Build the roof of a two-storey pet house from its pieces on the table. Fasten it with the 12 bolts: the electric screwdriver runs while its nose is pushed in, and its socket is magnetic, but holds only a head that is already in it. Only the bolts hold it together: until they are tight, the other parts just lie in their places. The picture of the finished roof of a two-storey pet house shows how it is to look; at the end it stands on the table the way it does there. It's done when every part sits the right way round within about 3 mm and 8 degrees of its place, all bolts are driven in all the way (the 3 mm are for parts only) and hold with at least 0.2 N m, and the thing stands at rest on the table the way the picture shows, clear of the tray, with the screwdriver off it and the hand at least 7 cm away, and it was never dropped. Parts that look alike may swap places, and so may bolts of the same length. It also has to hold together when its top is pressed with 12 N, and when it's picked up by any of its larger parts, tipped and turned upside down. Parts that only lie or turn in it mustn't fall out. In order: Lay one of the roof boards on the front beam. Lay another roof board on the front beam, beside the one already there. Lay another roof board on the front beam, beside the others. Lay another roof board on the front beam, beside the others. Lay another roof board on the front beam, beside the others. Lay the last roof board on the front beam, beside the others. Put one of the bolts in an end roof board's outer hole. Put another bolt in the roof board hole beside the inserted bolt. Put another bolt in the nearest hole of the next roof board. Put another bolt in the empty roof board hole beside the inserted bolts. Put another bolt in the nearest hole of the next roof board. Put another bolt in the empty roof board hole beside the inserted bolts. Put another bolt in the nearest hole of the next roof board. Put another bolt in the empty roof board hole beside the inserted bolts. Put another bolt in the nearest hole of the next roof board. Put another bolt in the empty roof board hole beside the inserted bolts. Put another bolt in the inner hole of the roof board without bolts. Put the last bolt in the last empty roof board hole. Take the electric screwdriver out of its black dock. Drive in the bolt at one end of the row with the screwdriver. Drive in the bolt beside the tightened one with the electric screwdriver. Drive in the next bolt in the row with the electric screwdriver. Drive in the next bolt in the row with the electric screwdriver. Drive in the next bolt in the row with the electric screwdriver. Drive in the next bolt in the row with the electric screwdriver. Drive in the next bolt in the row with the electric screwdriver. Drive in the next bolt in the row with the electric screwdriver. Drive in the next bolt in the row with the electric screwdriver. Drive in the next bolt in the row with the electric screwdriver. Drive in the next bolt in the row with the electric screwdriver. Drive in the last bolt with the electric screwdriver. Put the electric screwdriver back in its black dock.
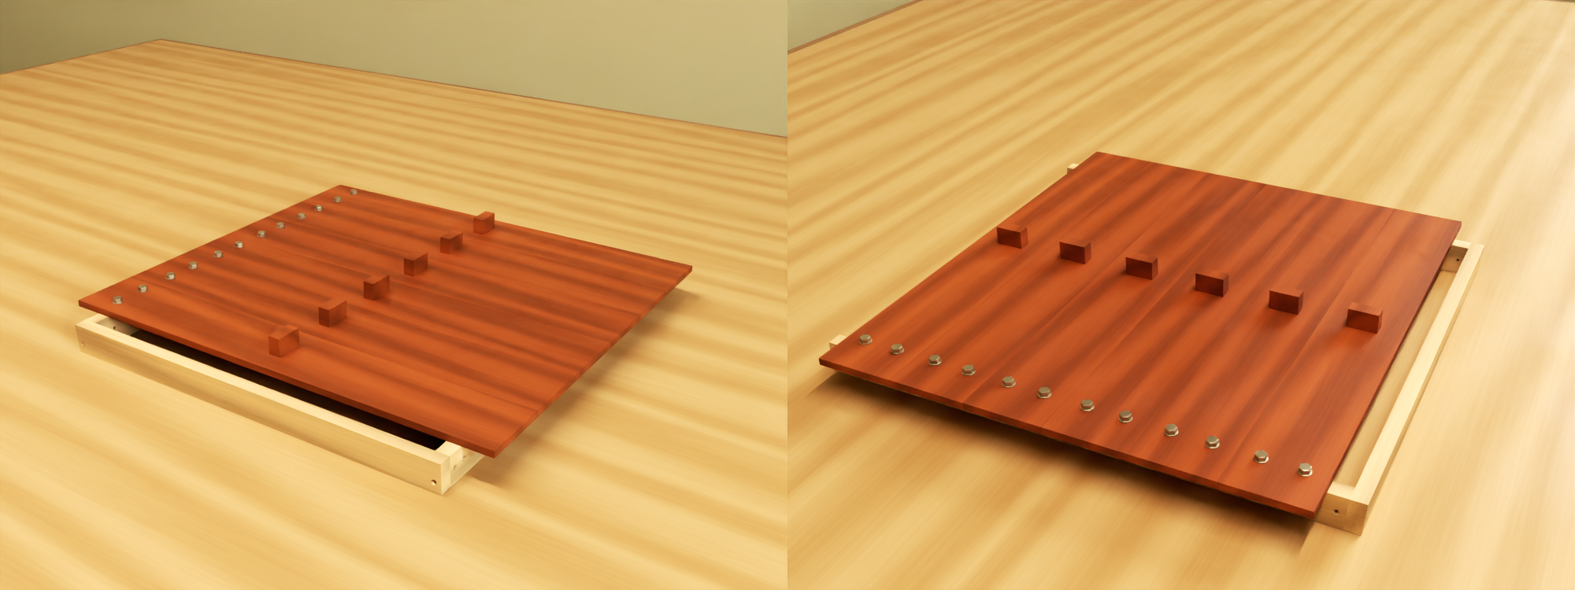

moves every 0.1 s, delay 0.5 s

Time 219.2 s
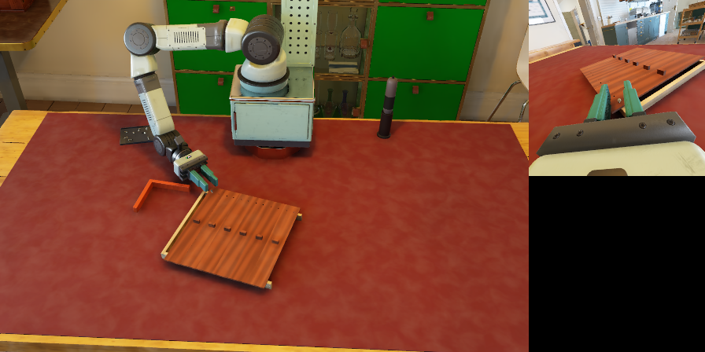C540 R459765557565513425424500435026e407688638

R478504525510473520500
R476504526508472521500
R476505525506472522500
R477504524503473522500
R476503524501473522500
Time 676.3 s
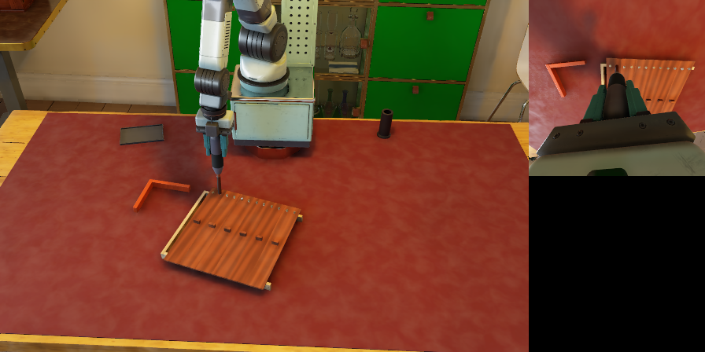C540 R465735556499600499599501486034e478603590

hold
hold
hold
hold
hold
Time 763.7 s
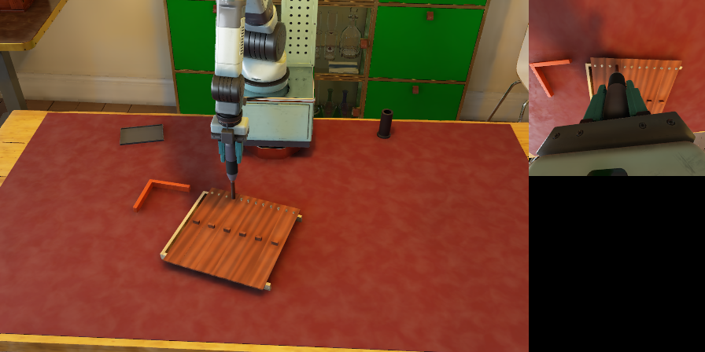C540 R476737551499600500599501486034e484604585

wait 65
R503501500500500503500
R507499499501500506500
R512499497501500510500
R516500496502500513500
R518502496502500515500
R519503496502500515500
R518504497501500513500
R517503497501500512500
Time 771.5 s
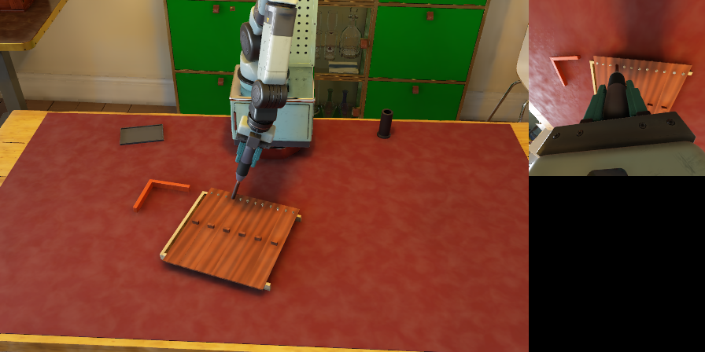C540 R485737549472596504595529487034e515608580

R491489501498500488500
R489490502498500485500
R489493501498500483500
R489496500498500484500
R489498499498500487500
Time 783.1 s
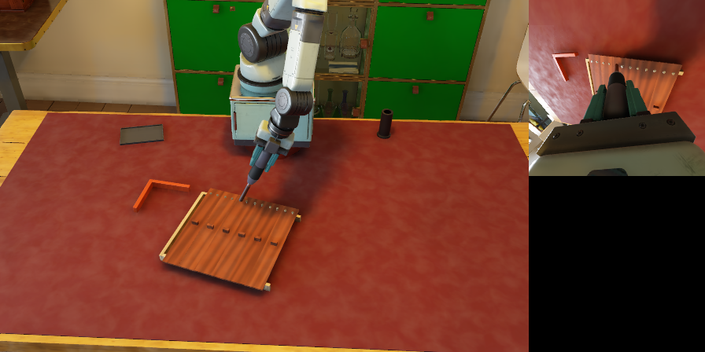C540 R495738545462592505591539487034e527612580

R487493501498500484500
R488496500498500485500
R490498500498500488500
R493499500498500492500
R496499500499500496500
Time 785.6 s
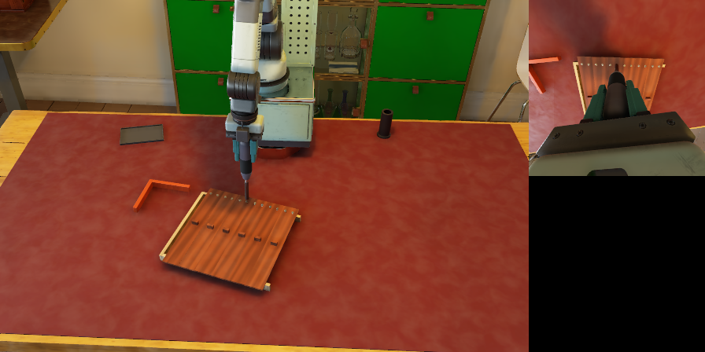C540 R486732546499600499599501486034e494603586

hold
hold
hold
hold
hold
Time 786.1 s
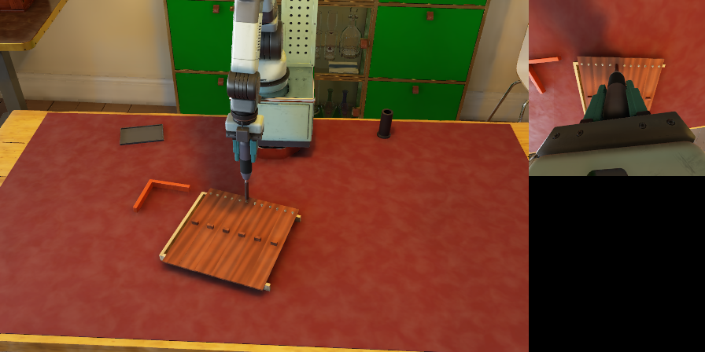C540 R486732546499600499599501486034e494603586

hold
hold
hold
hold
hold
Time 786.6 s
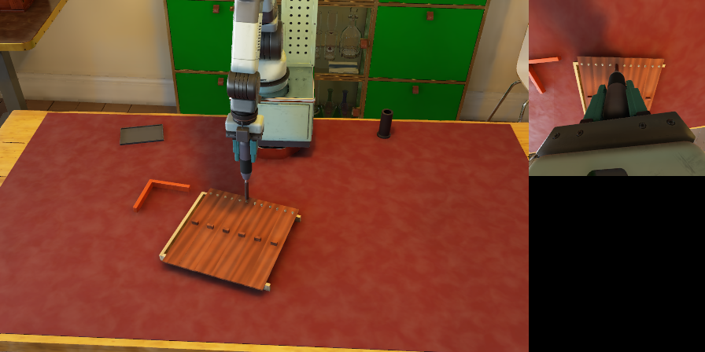C540 R486732546499600499599501486034e494603586

hold
hold
hold
hold
R500500500
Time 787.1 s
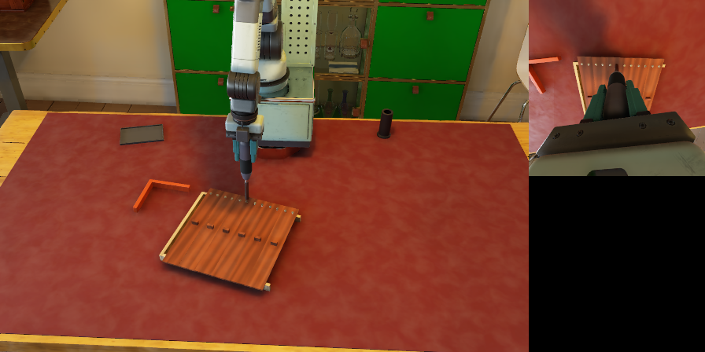C540 R486732546499600499599501486034e494603586

R499502499
R499504498
R499504498
R500504499
R500504501
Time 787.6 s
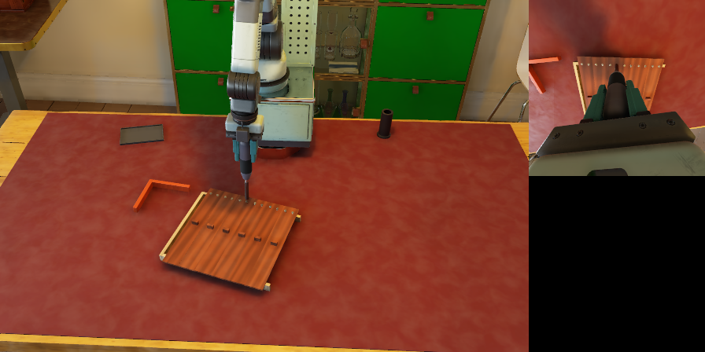C540 R486732546499600499599501486034e494603586

R500503501
R500504500
hold
R500503500
hold
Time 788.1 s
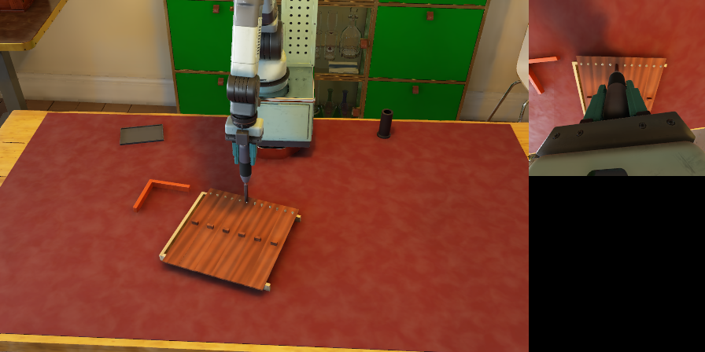C540 R485734546499600499599501486034e493604584

hold
hold
hold
R500503501
hold
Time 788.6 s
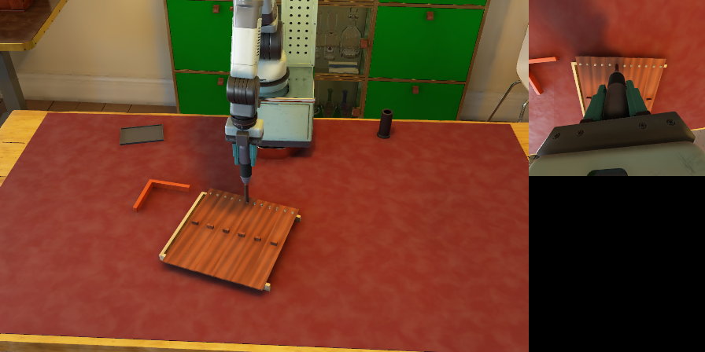C540 R485735546499600500599500486034e493604583

hold
R500503500
hold
hold
hold
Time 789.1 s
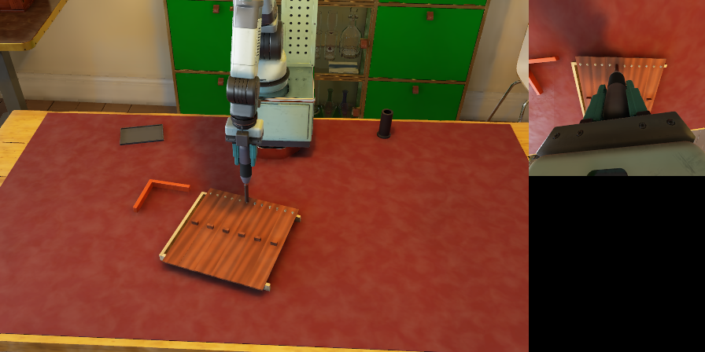C540 R485735546499600499599500486034e493604583

R500503501
R500504501
hold
hold
hold
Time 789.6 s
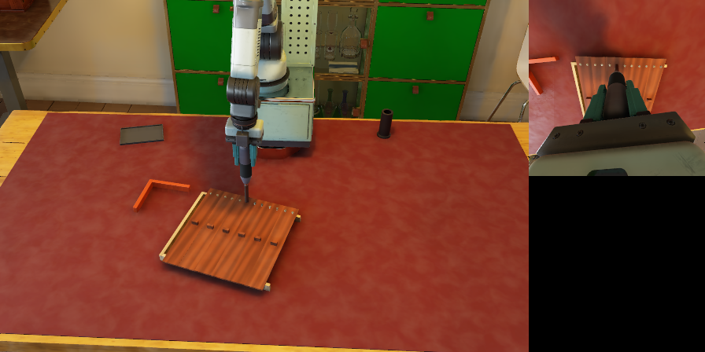C540 R485735546499600500599501486034e493604583

hold
R500504500
hold
hold
R500504501
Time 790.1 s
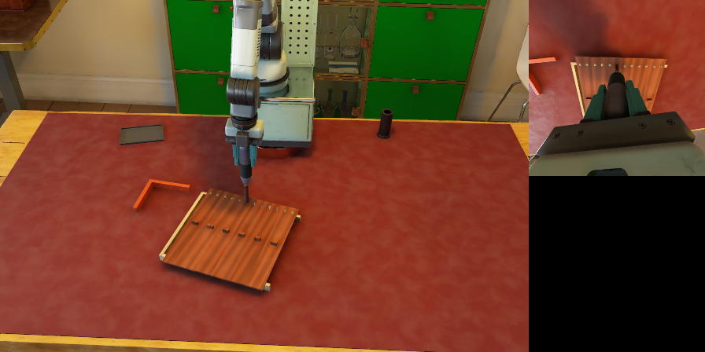C540 R485736546499600499599501486034e493605583

hold
R500504501
hold
R500504501
hold
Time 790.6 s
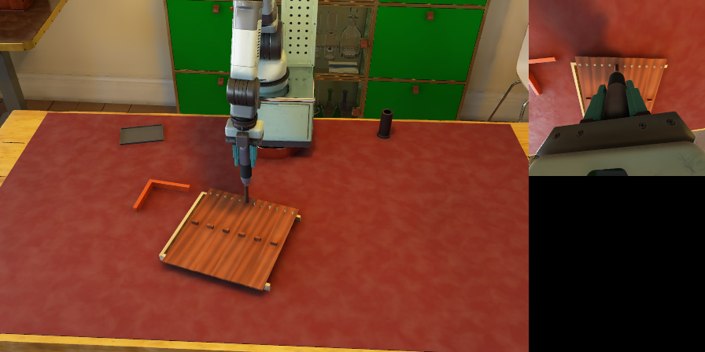C540 R485736546499600500599501486034e493605582

R500504501
hold
hold
hold
hold
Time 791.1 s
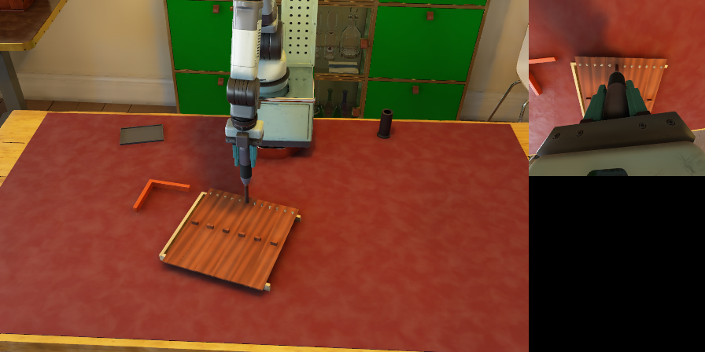C540 R485736546499600499599501486034e493605582

hold
hold
hold
hold
hold
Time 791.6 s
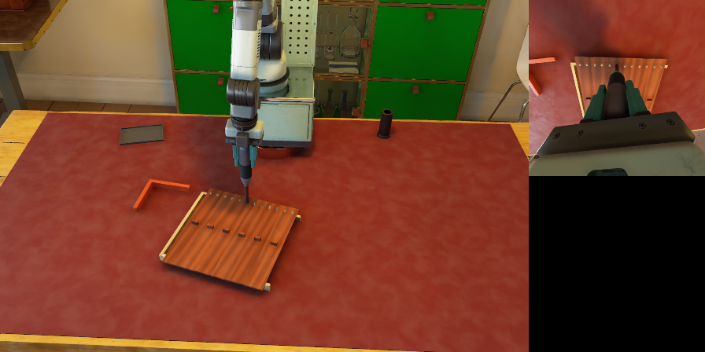C540 R485736546499600499599501486034e493605582

hold
hold
hold
hold
hold
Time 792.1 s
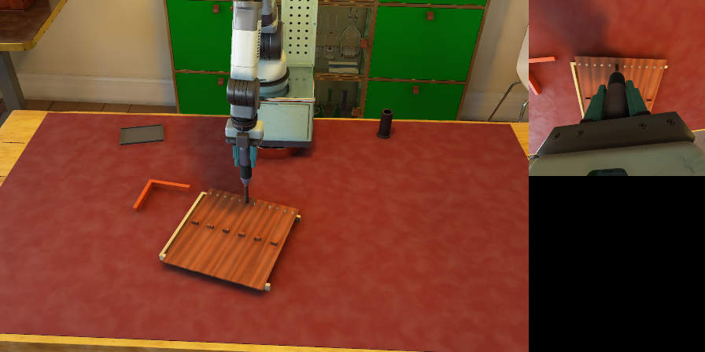C540 R485737546499600499599501487034e493605582

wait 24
R502502500501500501500
R505499499501500504500
R510498498501500508500
R515500497502501511500
R518502496502500514500
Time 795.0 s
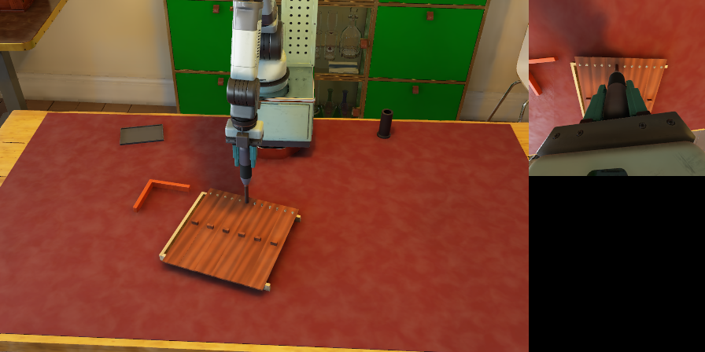C540 R485737546499600499599501486034e493605582

R518502495502500514500
R518503496502500514500
R518503496501500513500
R515502497500500511500
R511500498500500507500
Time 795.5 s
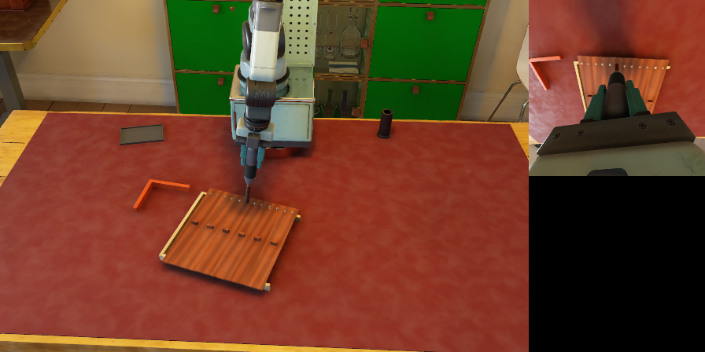C540 R490736545485599502598515486034e504605581

R506498500500500504500
R500494500500500499500
R496492501499500494500
R492490502499500489500
R490490501499500486500
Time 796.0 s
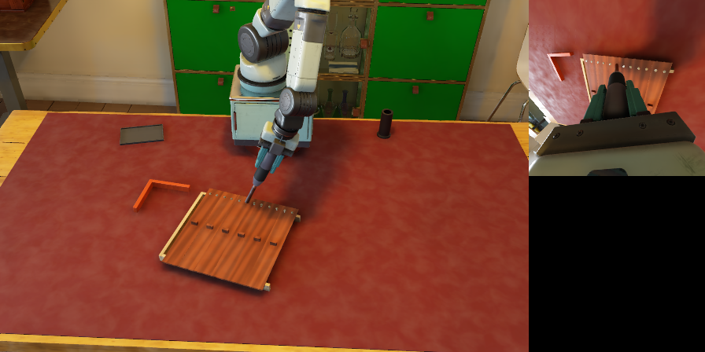C540 R499738543463593505592538487034e528612580

R488491501498500484500
R488494500497500484500
R489496500497500485500
R491497499498500488500
R494498500499500492500
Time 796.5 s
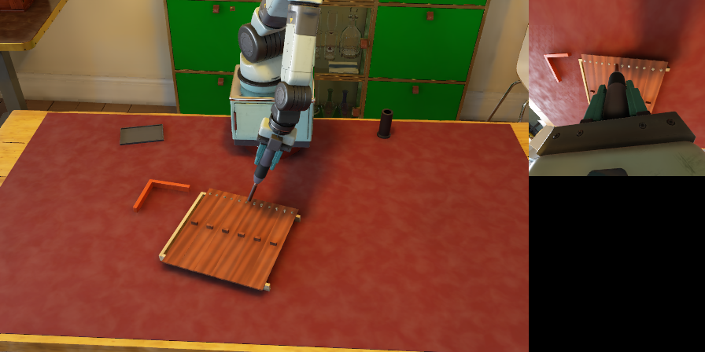C540 R498735544469595504594531487034e523609582

R496499500499500496500
hold
hold
hold
hold
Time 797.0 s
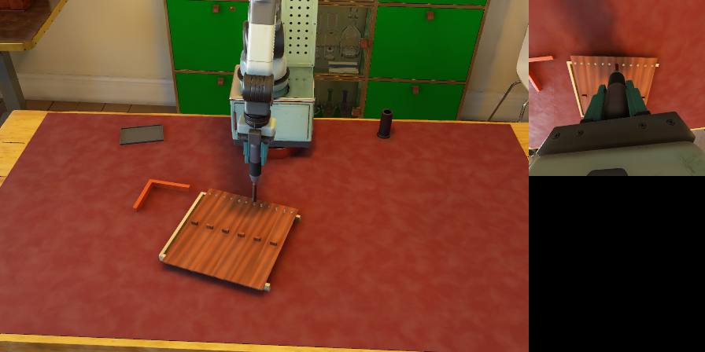C540 R492732543497600500599503486034e501603584

hold
hold
hold
hold
hold
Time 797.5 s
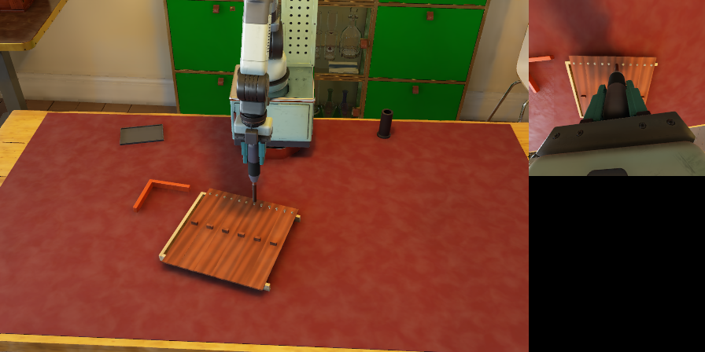C540 R491732544499600499599501486034e498603585

hold
hold
hold
hold
hold
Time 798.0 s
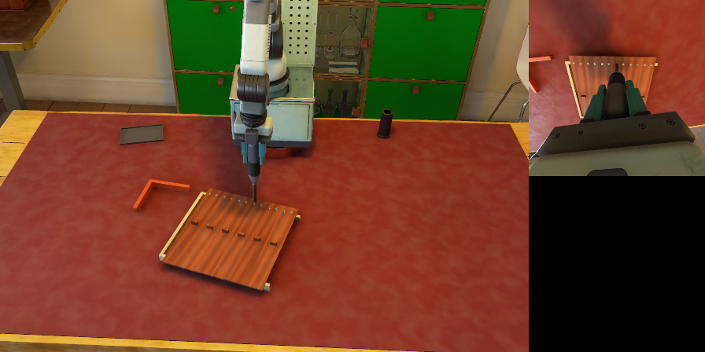C540 R491732544499600499599501486034e498603585

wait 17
R499500500
R499502500
R499504500
R499504500
R499503500
R500503500
R500504500500500500500
R499505500
hold
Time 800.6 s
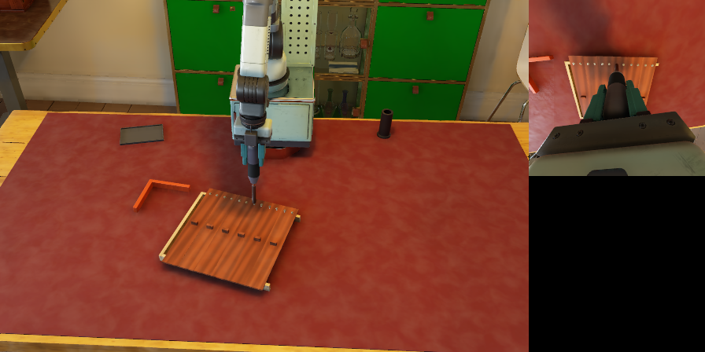C540 R491733543499600499599501486034e498604583

R499504501
hold
R500503501
R500503500
hold
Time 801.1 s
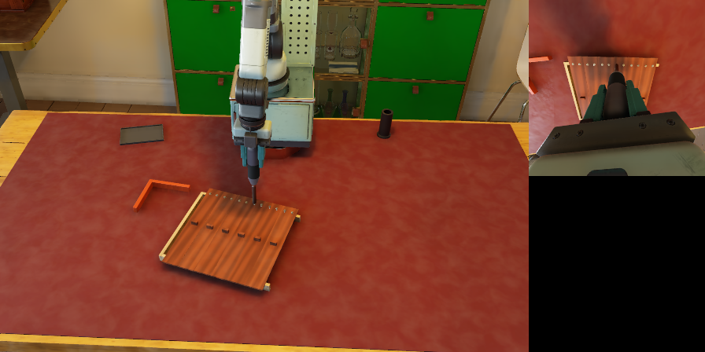C540 R491735543500600500599500486034e497605582

hold
R500503501
hold
R500503501
hold
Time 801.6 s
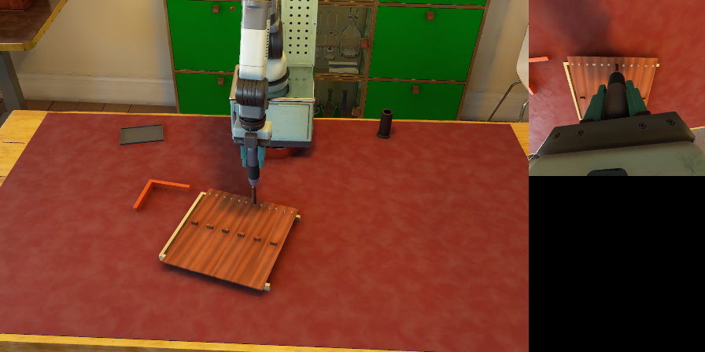C540 R491735543500600499599500486034e497605582

R500504501
hold
hold
R500503500
hold
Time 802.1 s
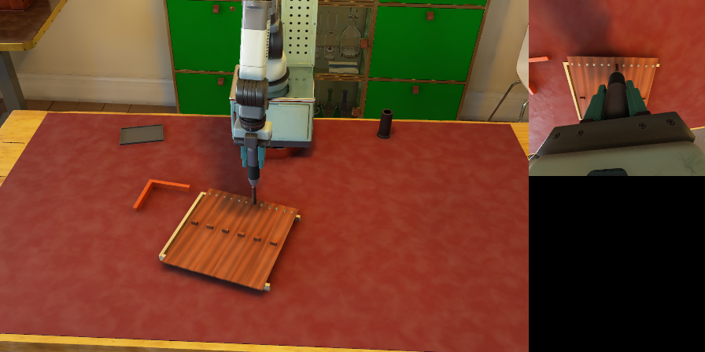C540 R491735543499600499599500486034e497605582

R500504500
hold
hold
hold
R499503500
